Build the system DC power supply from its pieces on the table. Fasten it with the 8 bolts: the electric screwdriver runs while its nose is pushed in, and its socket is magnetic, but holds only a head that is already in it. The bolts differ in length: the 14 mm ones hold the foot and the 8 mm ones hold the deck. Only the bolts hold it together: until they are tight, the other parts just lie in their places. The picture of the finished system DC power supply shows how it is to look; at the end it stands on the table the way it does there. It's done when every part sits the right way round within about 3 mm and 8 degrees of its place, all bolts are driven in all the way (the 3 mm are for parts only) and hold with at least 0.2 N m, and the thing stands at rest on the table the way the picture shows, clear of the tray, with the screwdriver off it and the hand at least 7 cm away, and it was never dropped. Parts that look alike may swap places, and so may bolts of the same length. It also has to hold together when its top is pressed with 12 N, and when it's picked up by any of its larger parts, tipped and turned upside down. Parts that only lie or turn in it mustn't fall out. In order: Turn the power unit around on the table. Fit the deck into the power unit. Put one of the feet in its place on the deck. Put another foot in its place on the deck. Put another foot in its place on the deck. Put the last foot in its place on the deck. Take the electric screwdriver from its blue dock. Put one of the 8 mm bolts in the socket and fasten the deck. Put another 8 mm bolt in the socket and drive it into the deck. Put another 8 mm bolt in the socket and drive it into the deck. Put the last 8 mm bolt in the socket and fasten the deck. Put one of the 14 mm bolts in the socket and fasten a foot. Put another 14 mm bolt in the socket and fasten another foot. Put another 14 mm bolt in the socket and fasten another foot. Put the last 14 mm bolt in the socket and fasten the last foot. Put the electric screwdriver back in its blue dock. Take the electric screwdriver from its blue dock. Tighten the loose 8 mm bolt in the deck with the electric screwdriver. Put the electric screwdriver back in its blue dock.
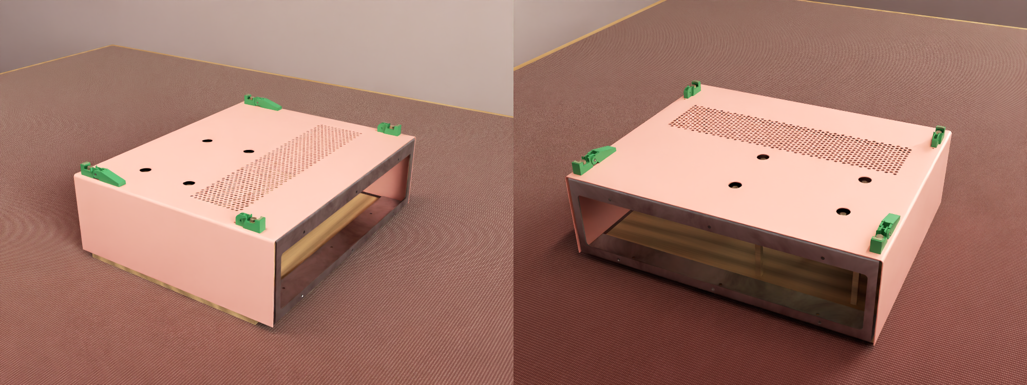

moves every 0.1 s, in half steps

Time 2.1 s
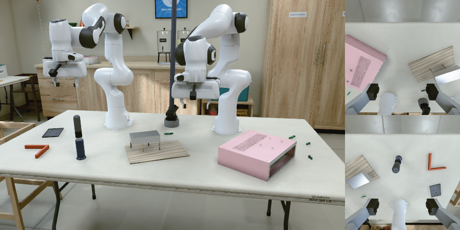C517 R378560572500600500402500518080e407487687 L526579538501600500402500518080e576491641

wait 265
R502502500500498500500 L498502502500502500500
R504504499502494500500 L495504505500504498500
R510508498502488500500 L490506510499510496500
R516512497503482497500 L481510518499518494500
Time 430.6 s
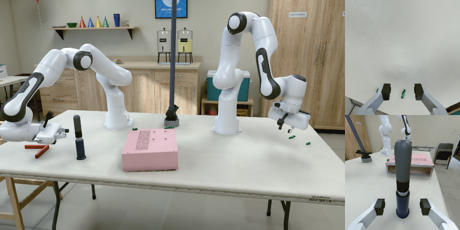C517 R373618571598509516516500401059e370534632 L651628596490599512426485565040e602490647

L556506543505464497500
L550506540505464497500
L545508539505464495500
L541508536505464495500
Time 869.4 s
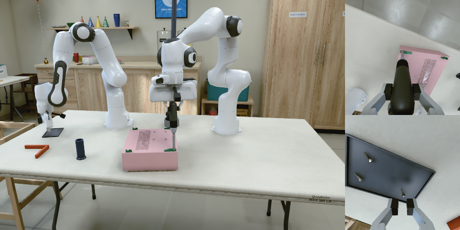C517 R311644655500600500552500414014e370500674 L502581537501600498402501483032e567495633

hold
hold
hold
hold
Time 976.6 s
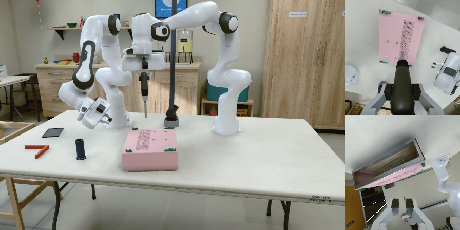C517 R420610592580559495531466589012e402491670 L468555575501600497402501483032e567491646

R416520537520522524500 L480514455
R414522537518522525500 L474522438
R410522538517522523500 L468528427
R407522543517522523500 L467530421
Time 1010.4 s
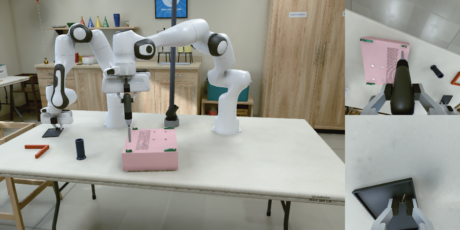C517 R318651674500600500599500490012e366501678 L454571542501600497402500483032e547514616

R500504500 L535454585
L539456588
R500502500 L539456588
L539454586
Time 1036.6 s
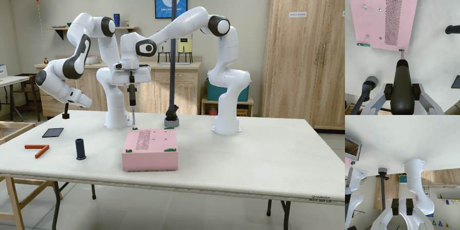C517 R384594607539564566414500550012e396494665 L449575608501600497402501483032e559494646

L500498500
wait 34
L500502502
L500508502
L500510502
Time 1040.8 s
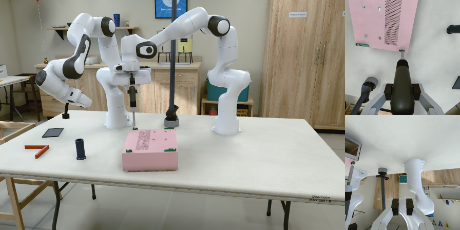C517 R384594607539564566414500550012e396494665 L449577608501600497402500483032e559494646

hold
hold
hold
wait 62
L502502500
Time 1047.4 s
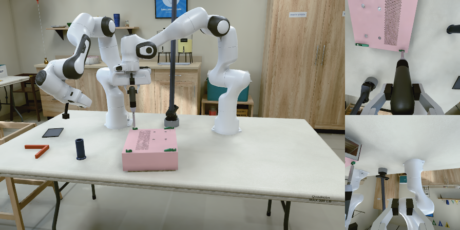C517 R384594607539564566414500550012e396494665 L449578608501600497402500483032e559494646

L502504500
L502504500
L500504500
hold
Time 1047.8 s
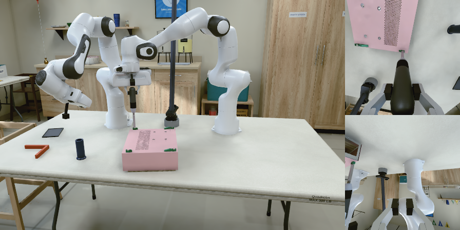C517 R384594607539564566414500550012e396494665 L450579608501600497402501483032e559494646

hold
hold
hold
hold
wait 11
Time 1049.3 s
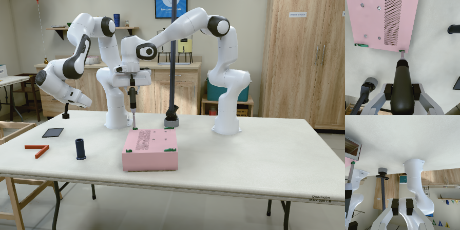C517 R384594607539564566414500550012e396494665 L450579608501600497402501483032e559494646

hold
hold
hold
hold
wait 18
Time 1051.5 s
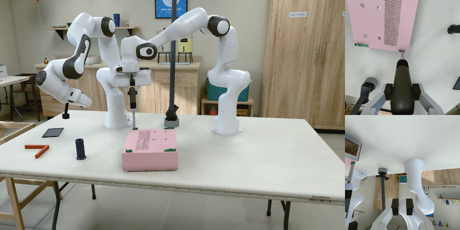C517 R384594607539564566414500550012e396494665 L450579608501600497402501483032e559494646

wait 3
L500502500
L500506500
L500508500
L500510500
hold
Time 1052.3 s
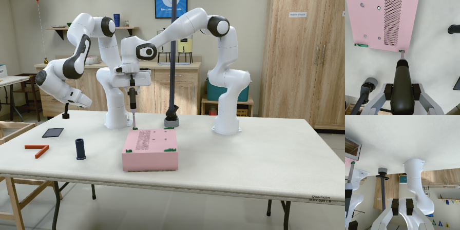C517 R384594607539564566414500550012e396494665 L449580608501600497402501483032e558494645

L502508500
L502508500
hold
L500510500
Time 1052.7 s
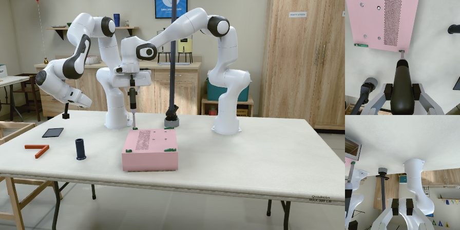C517 R384594607539564566414500550012e396494665 L449580608501600498402501483032e559494645

hold
hold
hold
L502510500
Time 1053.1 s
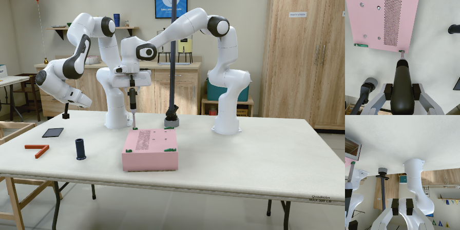C517 R384594607539564566414500550012e396494665 L449580608501600498402501483032e558494645

hold
hold
hold
L500510500
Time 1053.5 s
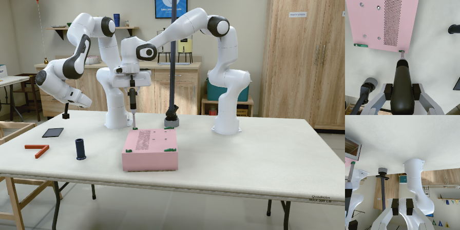C517 R384594607539564566414500550012e396494665 L449580608501600498402501483032e558494645

hold
hold
hold
L502510500
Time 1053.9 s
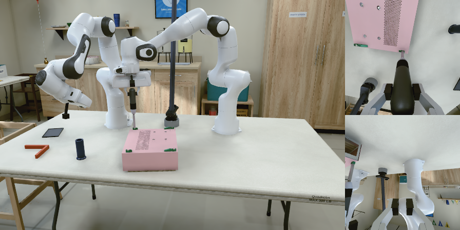C517 R384594607539564566414500550012e396494665 L449580608501600498402501483032e558494645

hold
hold
hold
L500510502
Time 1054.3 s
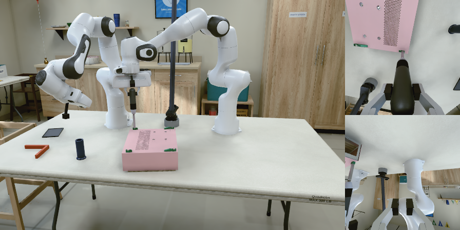C517 R384594607539564566414500550012e396494665 L449580608501600498402501483032e558494645

hold
hold
L502510500
hold
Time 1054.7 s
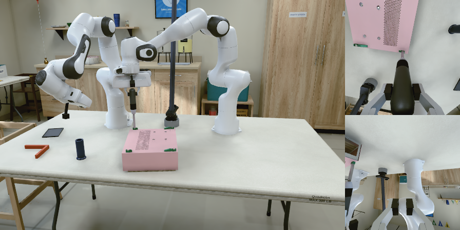C517 R384594607539564566414500550012e396494665 L449581608501600497402501483032e558494645

L502510500
hold
hold
L500510500
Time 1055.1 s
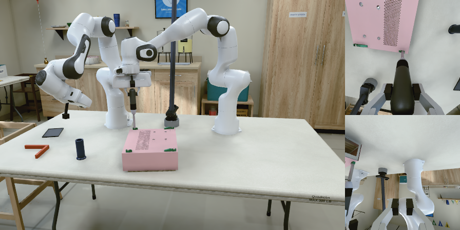C517 R384594607539564566414500550012e396494665 L449581608501600497402501483032e558494645

hold
hold
L502510500
hold
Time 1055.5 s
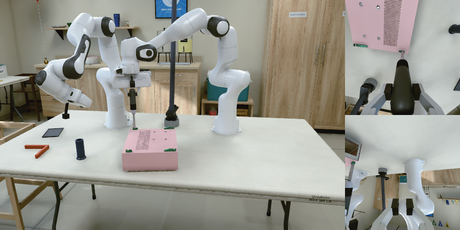C517 R384594607539564566414500550012e396494665 L449581608501600498402501483032e558494645

hold
hold
L500510500
hold
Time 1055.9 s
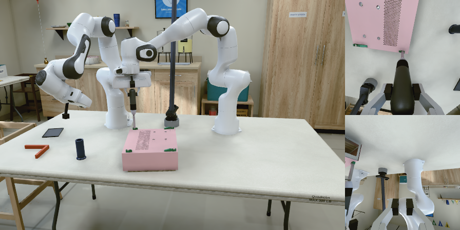C517 R384594607539564566414500550012e396494665 L449581608501600498402501483032e558494645

hold
L502510502
hold
hold
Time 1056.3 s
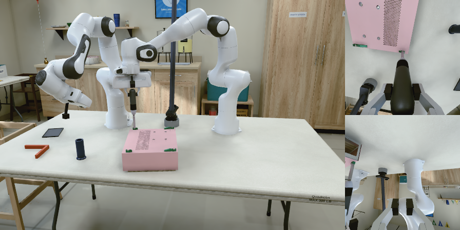C517 R384594607539564566414500550012e396494665 L450581608501600497402500483032e558494645

L500510500
hold
hold
hold
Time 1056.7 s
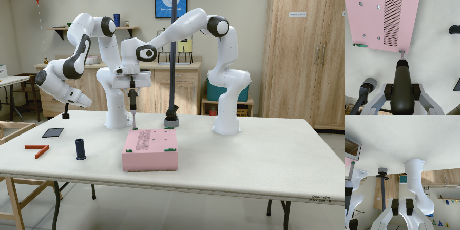C517 R384594607539564566414500550012e396494665 L449581608501600497402501482032e558494645

hold
hold
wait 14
Le496500509
hold
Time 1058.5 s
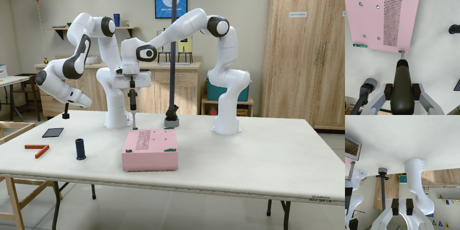C517 R384594607539564566414500550012e396494665 L449581608501600497402501483032e558494646

hold
hold
L500508500
hold
hold
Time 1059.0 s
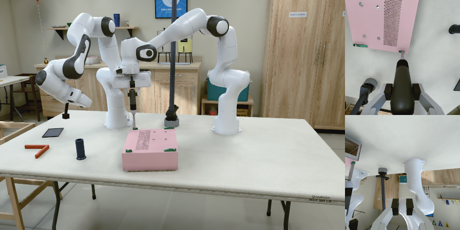C517 R384594607539564566414500550012e396494665 L449581608501600498402501483032e558494646

hold
hold
hold
hold
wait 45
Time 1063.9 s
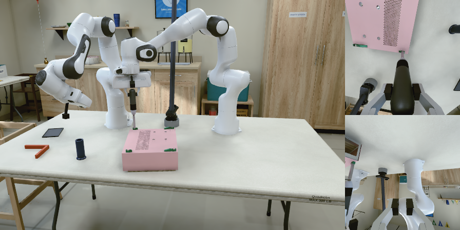C517 R384594607539564566414500550012e396494665 L449581608501600498402501483032e558494646

hold
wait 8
L502504502
L502496500
L500488500
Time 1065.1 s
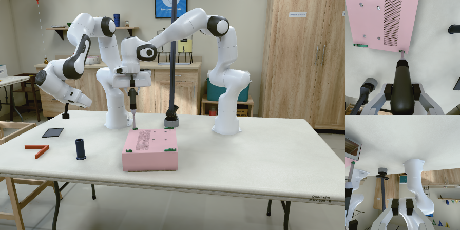C517 R384594607539564566414500550012e396494665 L450580608501600498402500483032e558494647

L500480500
L500464500500502500500
L502450498500504500500
L504456491500512500500
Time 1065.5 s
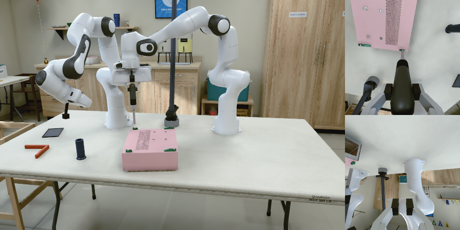C517 R384594607539564566414500550012e396494665 L450573608501600497401500485032e559493648

L508470482500526500500
R502500500500498498500 L515482476500534500500
R503498497497498495503 L517482476500534500500
R509496494494496489500 L515482476500534500500
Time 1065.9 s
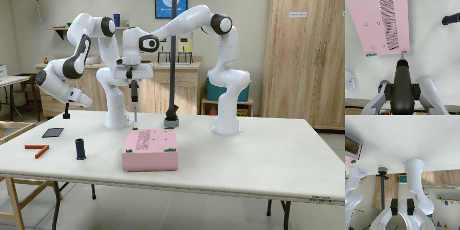C517 R385594607540564565413504549015e396494665 L453569603500600498401501511032e562492649

R516494488492492481504 L515484474500536500500
R523492483489490476500 L516482472500536500500
R524492480486490472504 L518482471500536500500
R526488480483488471500 L518482471500536500500
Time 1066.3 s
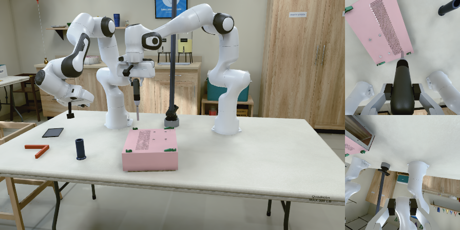C517 R390592603546562563412524541023e396494664 L457565597500600498408500538032e564492649

R529488482483488471504 L519484473500536500500
R529488482483488471500 L517484476500536500500
R529488483481490469503 L517482474500534500500
R529488483481490469500 L517482474500534500500
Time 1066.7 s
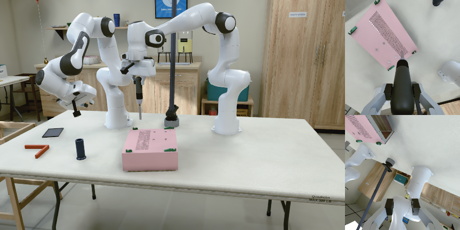C517 R396589599555559559417549528030e395494664 L460562592499600498421500562032e565491649

R529488482482490471504 L517484476500536500500
R531490481480490472500 L517486474500536500500
R529488482480490472504 L517484474500536500500
R529486483480490474500 L517482476500536500500
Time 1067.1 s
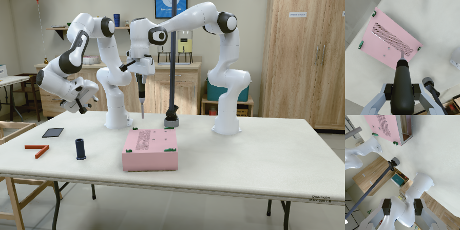C517 R402587595562555555428568512038e395495663 L464559586499600499442500582032e566491649

R529488483478490474503 L515482476500536500500
R532488485478492472500 L515484474498536500500
R532490485478492472504 L516484472498536500500
R532490485478492474500 L515484474500534500500
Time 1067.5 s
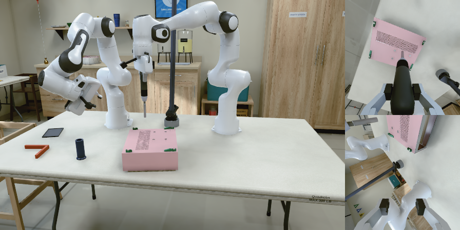C517 R408585593568552552441581497045e395495663 L467556581498600499464500593032e567491649

R531488483476492474504 L514486479500530500500
R529488483476492474500 L509490486500522500500
R529486483476494474503 L506490489500514500500
R528486486474494475500
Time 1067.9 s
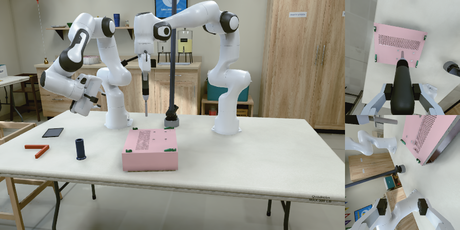C517 R416582588576546546461589475052e396495663 L469554578498600500482500598032e568491648

R528486486474494475504 L502498498500502500500
R530488487474494475500
R530490487474496475500 L500498500
R530490487473496477500
